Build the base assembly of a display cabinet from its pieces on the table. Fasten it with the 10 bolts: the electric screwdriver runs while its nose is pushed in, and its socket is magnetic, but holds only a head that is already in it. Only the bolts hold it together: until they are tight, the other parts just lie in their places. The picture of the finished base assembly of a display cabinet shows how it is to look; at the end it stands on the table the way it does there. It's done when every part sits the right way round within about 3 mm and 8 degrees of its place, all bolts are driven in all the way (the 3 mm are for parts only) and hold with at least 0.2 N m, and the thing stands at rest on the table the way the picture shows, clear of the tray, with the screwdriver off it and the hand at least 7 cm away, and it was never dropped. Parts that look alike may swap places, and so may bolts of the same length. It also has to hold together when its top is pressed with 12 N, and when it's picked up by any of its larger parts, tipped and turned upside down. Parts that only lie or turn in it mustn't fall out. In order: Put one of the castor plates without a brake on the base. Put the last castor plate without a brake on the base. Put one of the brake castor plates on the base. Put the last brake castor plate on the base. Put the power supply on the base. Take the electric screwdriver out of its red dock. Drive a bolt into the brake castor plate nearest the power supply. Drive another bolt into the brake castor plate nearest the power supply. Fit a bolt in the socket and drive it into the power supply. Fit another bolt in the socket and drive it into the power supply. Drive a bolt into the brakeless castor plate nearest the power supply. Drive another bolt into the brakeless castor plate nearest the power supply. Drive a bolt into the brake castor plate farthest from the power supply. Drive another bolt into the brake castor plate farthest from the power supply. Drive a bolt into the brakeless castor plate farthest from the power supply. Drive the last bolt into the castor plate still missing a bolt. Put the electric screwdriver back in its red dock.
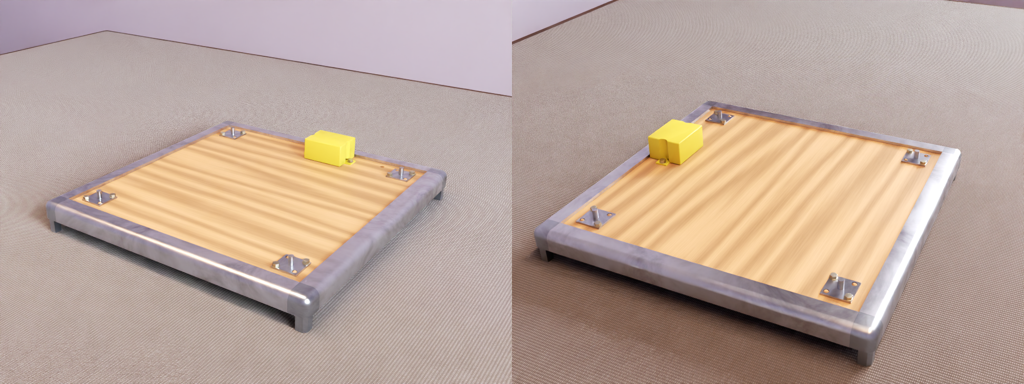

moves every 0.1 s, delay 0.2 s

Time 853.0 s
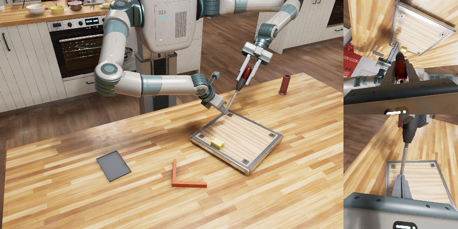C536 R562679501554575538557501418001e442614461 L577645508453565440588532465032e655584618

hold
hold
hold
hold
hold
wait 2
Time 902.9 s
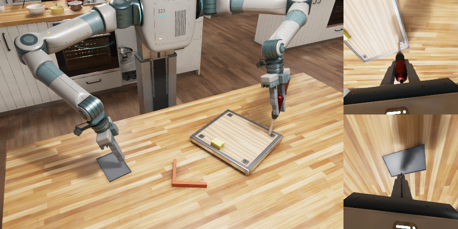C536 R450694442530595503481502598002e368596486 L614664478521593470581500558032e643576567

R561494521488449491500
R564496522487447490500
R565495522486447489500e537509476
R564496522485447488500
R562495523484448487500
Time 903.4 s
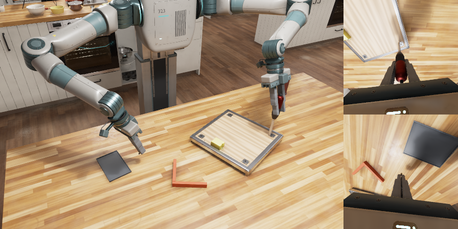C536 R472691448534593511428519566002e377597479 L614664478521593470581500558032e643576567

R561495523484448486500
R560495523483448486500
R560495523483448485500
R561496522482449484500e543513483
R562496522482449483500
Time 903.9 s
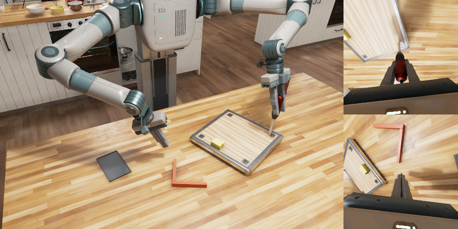C536 R496690457540590518409541499002e391601471 L614664478521593470581500558032e643576567

R563496521481450483500
R563496521480450482500
R562495521480451481500
R561495521479452480500
R561495522479452479500
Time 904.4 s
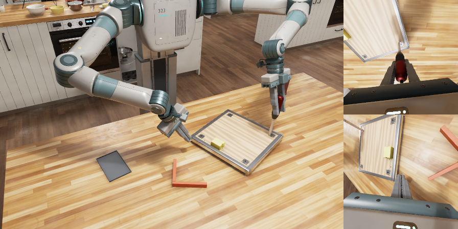C536 R520688465545586526444549434002e408607465 L614664478521593470581500558032e643576567

R561495522478453478500
R561496522478453478500e551517498
R561496522477454477500
R560497522478456478500
R556499522479460479500
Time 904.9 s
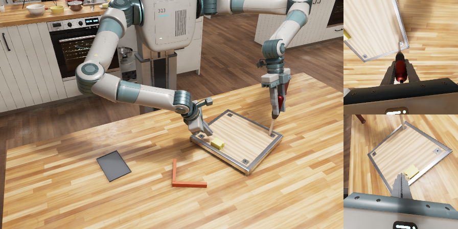C536 R544687473549581533510532406002e426614463 L614664478521593470581501558032e643576567

R547504519483469483500
R537509515488479488500
R528515512493489493500
R521519510
R515517507499498498500 L499501501
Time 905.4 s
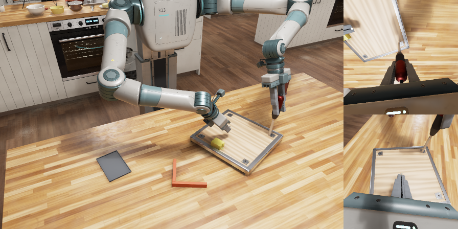C536 R563688480552577537556503417002e444620464 L614664478521593470581501558032e643575567

R510513504
R505510502
R502508501
R500507501
R500506501
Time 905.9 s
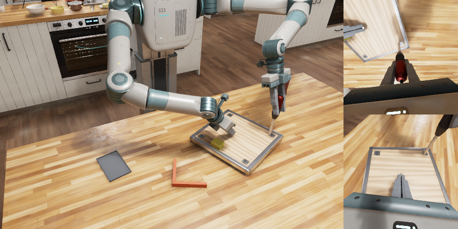C536 R569694482552576538558501419002e450625466 L614664478521593470581501558032e643575567

R499504501
hold
hold
hold
hold
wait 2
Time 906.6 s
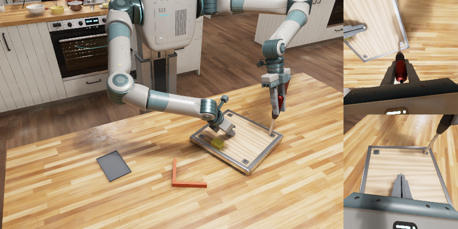C536 R569696482553576538558500419002e451627467 L614664478521593470581501558032e643575567

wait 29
L499500501
L499495501
L499489501
L498479501
L496469502499498501500
L490464507497494505500
R499500501 L482463513494487511500
R498494501 L470468523491478519500
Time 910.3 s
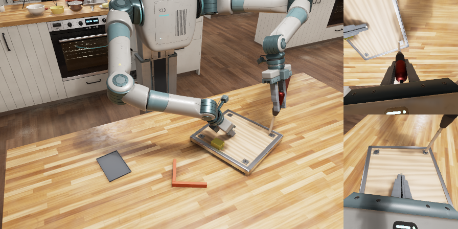C536 R569696482553576538558500419002e451627467 L614658479520593469581502559032e643573568

R497486501 L461474530489470526500
R494474499499500501500 L456480534489466531500e515508537
R491467497498500503500 L456484533491467531500
R489469495495500507500 L463489526493474526500
R490476494493500511500 L471494518496481519500
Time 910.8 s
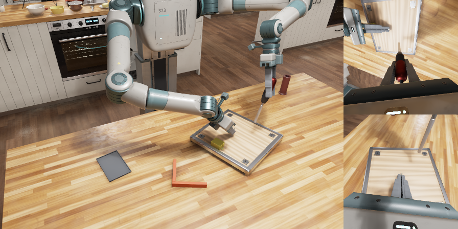C536 R568692482552577537558500418002e450625466 L602648488506592462553530579032e648572579

R496484497493500511500 L479501509498489512500
R504488500e521477496 L485505503
R509491505497500504500
R511492506 L494502500500499501500
R508494506
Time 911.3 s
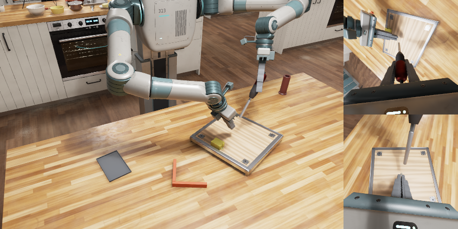C536 R567684480543585531558501418002e453614463 L592647493495590457528542586032e650575586

L498499501
hold
hold
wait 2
R499499501
hold
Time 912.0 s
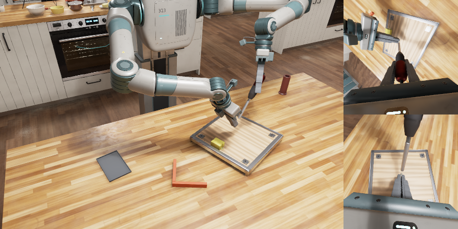C536 R570682482542585531558501418002e457611462 L592648493494590457527542587032e650576585

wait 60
R499498501501500498500
R501496503504500494500
R503495504508500489500
R504493504510500486500
R504493503509500486500
R502493501506500490500
